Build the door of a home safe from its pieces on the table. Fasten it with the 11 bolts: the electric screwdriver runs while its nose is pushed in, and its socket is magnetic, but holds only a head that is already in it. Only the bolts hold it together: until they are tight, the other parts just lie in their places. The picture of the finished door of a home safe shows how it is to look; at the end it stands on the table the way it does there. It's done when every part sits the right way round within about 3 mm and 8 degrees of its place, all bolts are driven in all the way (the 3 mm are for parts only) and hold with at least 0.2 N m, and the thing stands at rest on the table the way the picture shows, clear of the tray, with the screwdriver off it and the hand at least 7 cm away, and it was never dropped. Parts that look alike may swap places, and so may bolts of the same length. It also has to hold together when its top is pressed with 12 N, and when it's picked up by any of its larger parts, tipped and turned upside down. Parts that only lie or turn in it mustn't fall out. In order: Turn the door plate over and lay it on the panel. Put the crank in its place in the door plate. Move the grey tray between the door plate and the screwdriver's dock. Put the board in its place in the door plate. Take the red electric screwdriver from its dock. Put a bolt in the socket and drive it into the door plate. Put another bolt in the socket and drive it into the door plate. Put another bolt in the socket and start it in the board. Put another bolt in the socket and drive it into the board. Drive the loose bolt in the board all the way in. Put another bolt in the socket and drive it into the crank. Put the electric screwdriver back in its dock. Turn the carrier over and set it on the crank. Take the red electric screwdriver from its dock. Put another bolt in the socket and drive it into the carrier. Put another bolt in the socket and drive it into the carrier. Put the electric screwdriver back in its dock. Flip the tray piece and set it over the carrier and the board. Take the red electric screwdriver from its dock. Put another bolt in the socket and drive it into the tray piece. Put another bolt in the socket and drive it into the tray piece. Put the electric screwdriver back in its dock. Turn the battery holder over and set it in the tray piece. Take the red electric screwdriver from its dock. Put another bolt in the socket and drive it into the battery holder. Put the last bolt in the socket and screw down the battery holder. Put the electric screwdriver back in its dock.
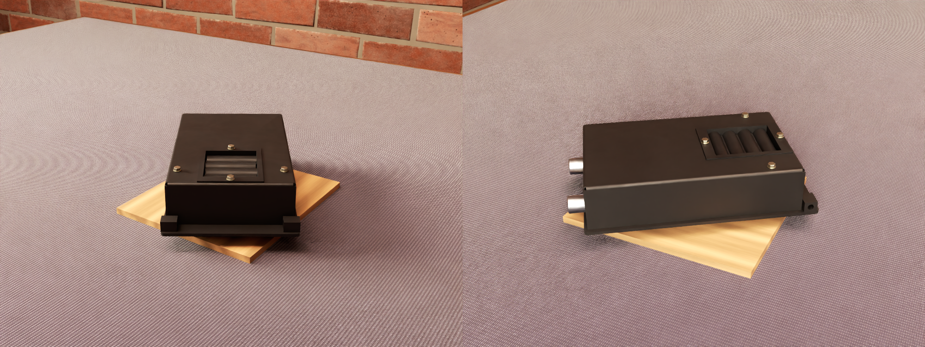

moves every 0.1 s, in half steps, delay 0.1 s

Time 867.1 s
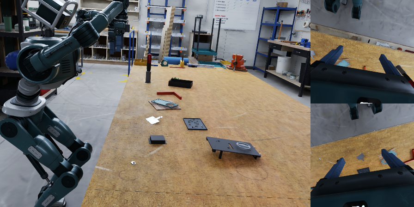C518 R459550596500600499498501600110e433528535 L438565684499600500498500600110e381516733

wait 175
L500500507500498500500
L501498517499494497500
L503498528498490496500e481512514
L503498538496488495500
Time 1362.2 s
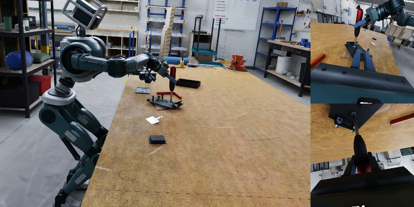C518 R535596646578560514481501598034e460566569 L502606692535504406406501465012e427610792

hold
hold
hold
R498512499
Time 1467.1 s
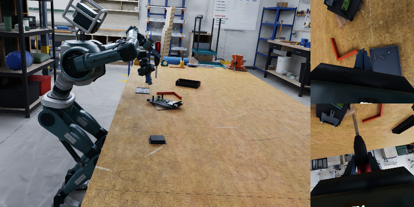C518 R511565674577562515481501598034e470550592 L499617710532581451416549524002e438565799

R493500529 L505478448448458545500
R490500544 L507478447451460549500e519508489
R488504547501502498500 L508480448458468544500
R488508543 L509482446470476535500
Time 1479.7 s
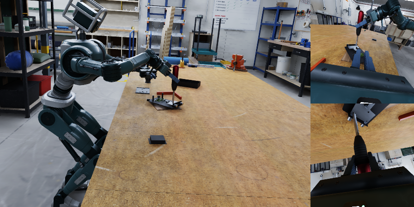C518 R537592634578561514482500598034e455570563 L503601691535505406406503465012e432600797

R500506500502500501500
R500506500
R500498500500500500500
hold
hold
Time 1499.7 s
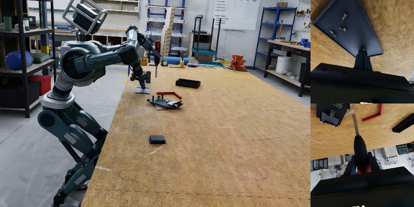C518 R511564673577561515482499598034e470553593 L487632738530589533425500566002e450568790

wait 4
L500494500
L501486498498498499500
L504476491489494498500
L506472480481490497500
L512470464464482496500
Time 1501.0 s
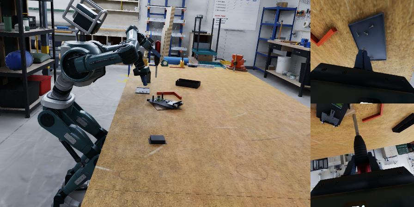C518 R511564673577561515482499598034e470553592 L491623725530595499413528540002e444569795

R499498502 L525474426426462511500e484518513
R497500508 L525474426427464516500
R494500516 L523472429429468520500
R492502531 L520474434435472526500
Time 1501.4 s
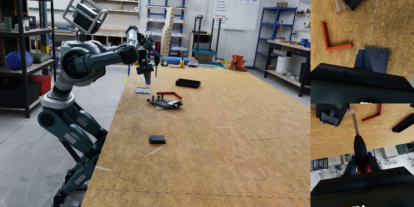C518 R510564673578561515482499598034e471553593 L496618711528588462405532503002e442572796

R489504546 L519472436439476527500
R490508548498500499500 L518476440451482523500
R491512547 L519480443463488519500
R492518533 L513484451478494512500
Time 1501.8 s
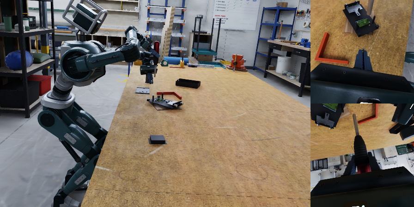C518 R509566682578561514482500598034e473551601 L501612697523569431403508476002e444579795

R495520518501500498500 L508490462
R497514508 L505494474497498501500
R499510504 L504496483e511492491
L503498492
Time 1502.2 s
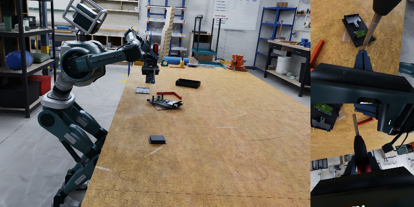C518 R508570687578561514482500598034e474552606 L503609689522563425404500472002e448580791

hold
R498498499
R498498499
hold
hold
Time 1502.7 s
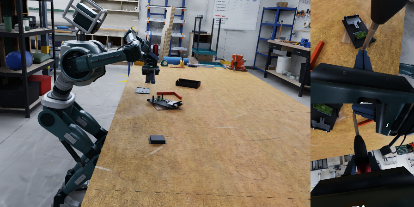C518 R508571687578561514482500598034e474552606 L503609688522563425404500472002e449579791

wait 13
R500500500
R498504499
R498508499
R497506501
R499504502
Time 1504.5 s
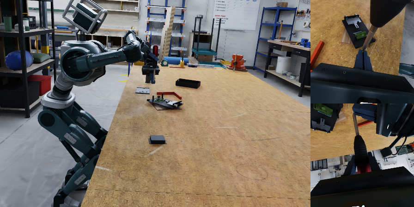C518 R508572687578561514482500598034e474553605 L503609688522563425404500472002e449579791

R500504500
R500506500 L500498500
hold
hold
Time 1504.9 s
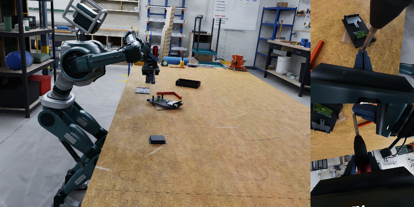C518 R508573687578561514482500598034e474553605 L503610688522563426404500472002e449579791

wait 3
R500504500
R500508500
R500510500
R500510500
R500510500
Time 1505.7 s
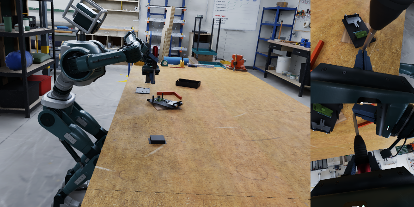C518 R508573687578560514482500598034e474554605 L503610688522563426404500472002e449579790

R501512498
hold
hold
R500504500
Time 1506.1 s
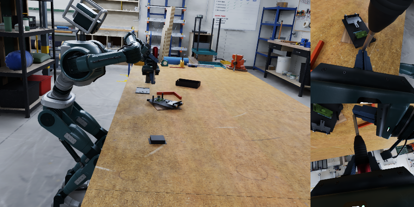C518 R508574687578561515482500598034e474554605 L503610688522563426404500472001e449579790

R500502500
hold
hold
hold
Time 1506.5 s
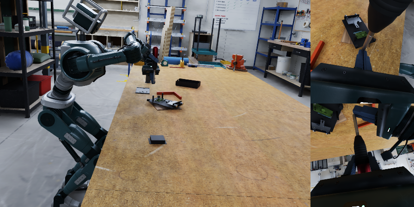C518 R508574687578561514482500598034e474554605 L503609688522563425404500472000e449579790

hold
R498502499
L500498500500500500514
L500498500500500500511
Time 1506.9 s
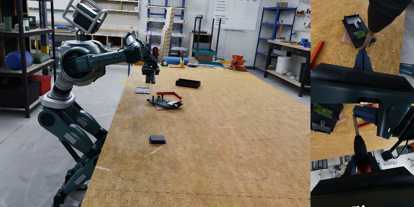C518 R508574687578560514482500598034e474554605 L503610688522563425404500472001e449579790

hold
hold
hold
hold
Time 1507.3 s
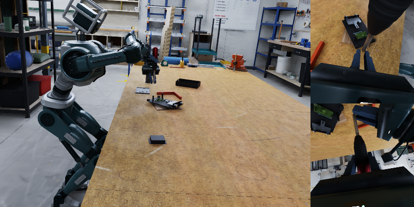C518 R508575687578561514482500598034e474554605 L503609688522563425404501472012e449579790

hold
R500494500
hold
hold
R500496500 L500500500498500499500
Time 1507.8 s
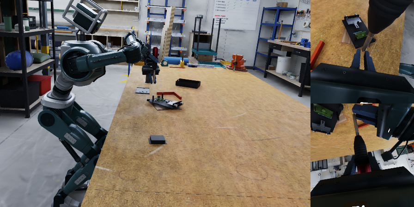C518 R508574687578561514482500598034e474554605 L503609688522563425404500472012e449579790

R500488500 L500498500494500498500
R500478500 L499494502487498494500
R511478488 L501490503479496491500
R525486473 L501488506473496489500
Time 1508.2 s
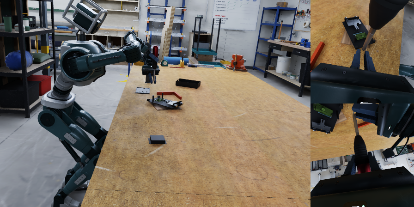C518 R508572687578561514482500598034e474553604 L503608688525557422404501471012e446582793

R545500453 L501486506470496487500
R560512434e490532438 L499484504468494486500
R567518424 L499484504467494485500
R566520426 L498484506467494485500
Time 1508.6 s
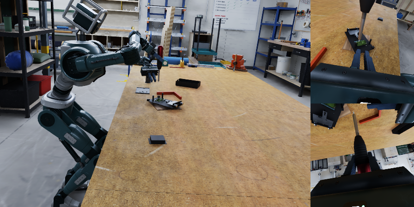C518 R517572678578561514482500598034e473556596 L504606689531538413406503467012e441587796

R566518429 L500482507468494486500
R569520426 L500484507470494487500
R571522425 L500488507476496489500
R567522432 L499492504484498492500
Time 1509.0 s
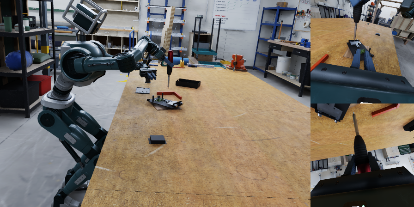C518 R534578659578561514482500598034e468564581 L503602691539511408408504461012e432601797

R556528441 L499496502491498496500
R544536452
R527538470 L498498499498500499500
R512536486
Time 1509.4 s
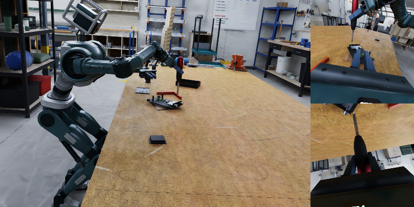C518 R545584648578561515482500598034e466568576 L503601691540505409408505460012e431604797

R502526497 L500500500
R500516500
hold
R497500501
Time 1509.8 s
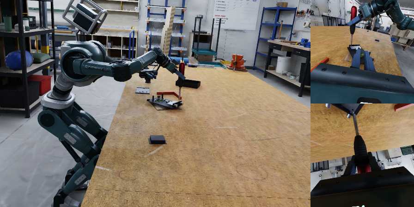C518 R547590646578561514482500598034e465571575 L504601691540504408408505460012e431605796

hold
hold
hold
hold
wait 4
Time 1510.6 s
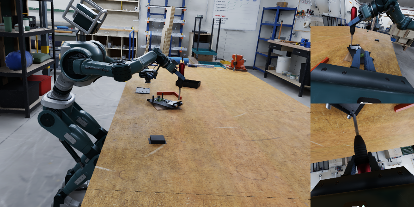C518 R547590646578561514482500598034e465572575 L503601691540504408408505460012e431605796

hold
hold
hold
hold
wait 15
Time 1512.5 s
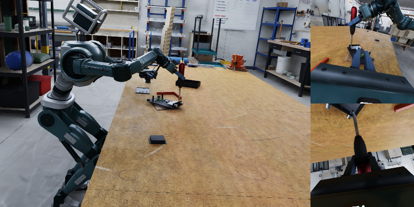C518 R547590646578561514482500598034e465572575 L503601691540504408408505460012e431605796

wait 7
R498500499
R499504497
R499506497
R498508499
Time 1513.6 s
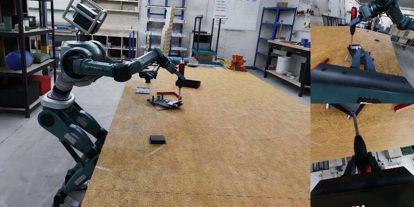C518 R547591646578561514482500598034e465572575 L503601691540504408408505460012e431605796

R499508502
R500506500
R500504500
R500504500
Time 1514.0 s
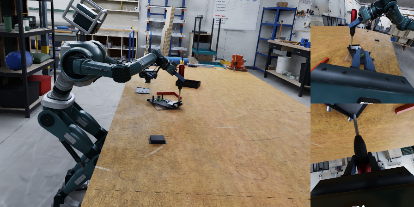C518 R547593646578561514482500598034e465573575 L504601691540504408408505460012e431605796

R500504500
R500498500
hold
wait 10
R502500501
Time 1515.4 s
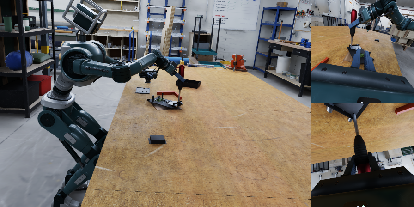C518 R546593646578561514482500598034e465573575 L503601691540504408408505460012e431605796

R503500502
R501502503
hold
R497502501
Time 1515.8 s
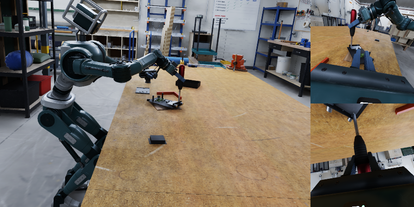C518 R547593646578561514482500598034e465573575 L503601691540504408408505460012e431605796

hold
R498502499
R499502497
R502502497
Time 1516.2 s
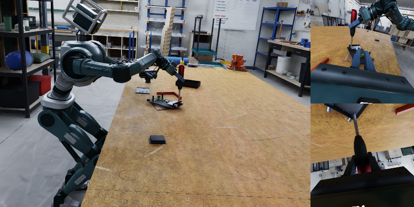C518 R546593646578561514482500598034e465573574 L503601691540504408408505460012e431605796

hold
R503500499
R504500501
R503500502
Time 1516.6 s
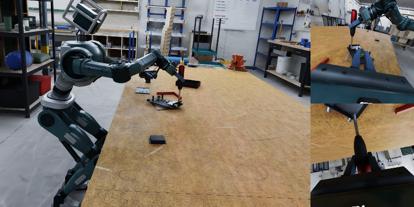C518 R546593646578561515482500598034e465573574 L503601691540504408408505460012e431605796

hold
hold
R500498500
hold
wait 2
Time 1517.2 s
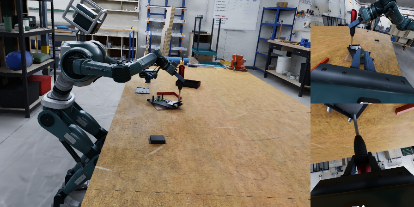C518 R547593646578561514482500598034e465573575 L503601691540504408408505460012e431605796

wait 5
R500500500
R499504502
R497506501
R500510500
R500512500
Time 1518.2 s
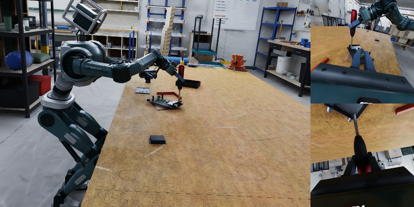C518 R546594646578561514482500598034e465573574 L503601691540504408408505460012e431605796

R500510500
R500510500
R500512500
hold
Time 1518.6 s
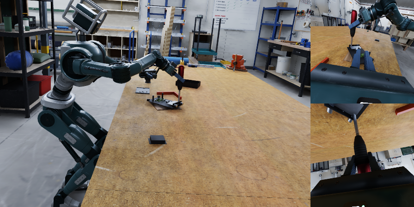C518 R546594646578560514482500598034e465573574 L503601691540504408408505460012e431605796

R500512500
hold
R500514500
hold
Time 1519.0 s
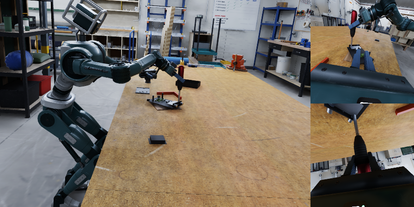C518 R546594646579560514482500598034e465574574 L503601691540504408408505460012e431605796

hold
hold
R500514500
hold
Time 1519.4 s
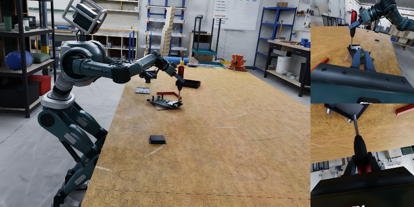C518 R546594646579560514482500598034e464574574 L503601691540504408408505460012e431605796

hold
hold
R500514500
hold
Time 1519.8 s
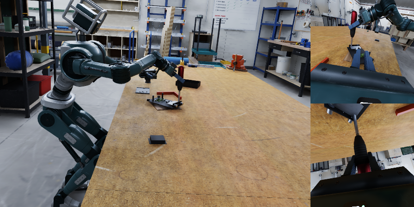C518 R546595646579560514482500598034e464574574 L503601691540504408408505460012e431605796

R500514500
hold
R500516500
hold
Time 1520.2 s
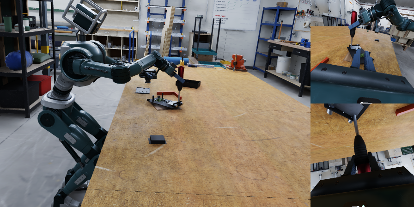C518 R546595646579560514482500598034e464574574 L503601691540504408408505460012e431605796

hold
hold
hold
hold
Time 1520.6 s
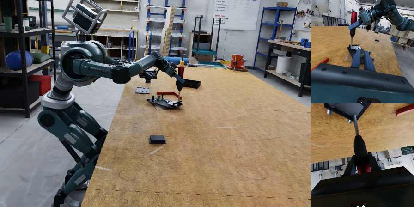C518 R546595646579560514482500598034e464574574 L503601691540504408408505460012e431605796

hold
R500516500
hold
hold
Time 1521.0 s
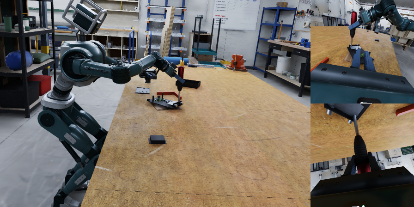C518 R546595646579560514482500598034e464574574 L503601691540504408408505460012e431605796

hold
hold
hold
hold
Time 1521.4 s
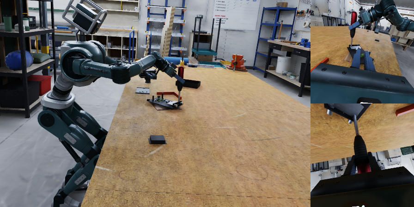C518 R546595646579560515482500598034e464574574 L503601691540504408408505460012e431605796

R500516500
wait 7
Re502522504
hold
hold
hold
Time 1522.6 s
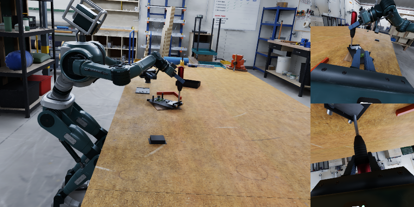C518 R546595646579560515482500598034e465576574 L503601691540504408408505460012e431605797

hold
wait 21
R500514500
R500512500
R500508500
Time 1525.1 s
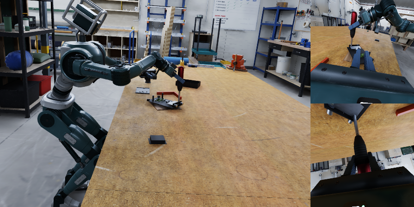C518 R546595646579560515482500598034e465576574 L503601691540504408408505460012e431605797

R502502501
R502498501
R502496501
R502496501
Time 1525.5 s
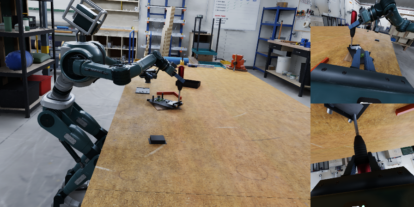C518 R546594646578560514482500598034e465576575 L503601691540504408408505460012e431605797

R500492500
R499490502
R499484502
R499478502
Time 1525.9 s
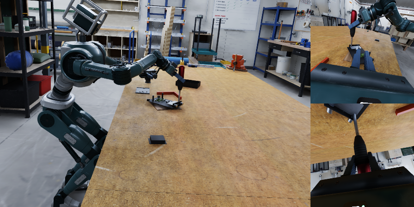C518 R546593646578561514482500598034e465575575 L504601691540504408408505460012e431605797

R499466497
R499450497
R497450501
R499464502
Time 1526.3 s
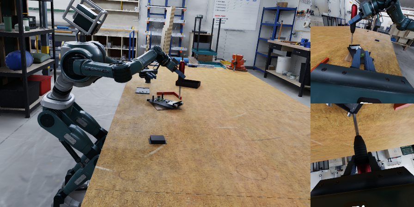C518 R546586646578561515482500598034e465572576 L504601691540504408408505460012e431605797

R500480500
hold
R499498502
hold
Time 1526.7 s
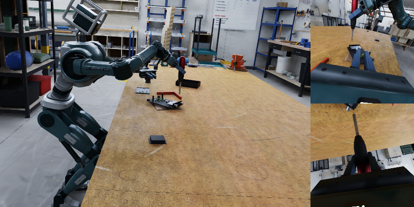C518 R546582646578561514482500598034e466570576 L504601691540504408408505460012e431605797

hold
R498496499 L500498500
R498484499 L500486500e498484499
R500468500 L500470500
R499454502e502458501 L498456499e498456499
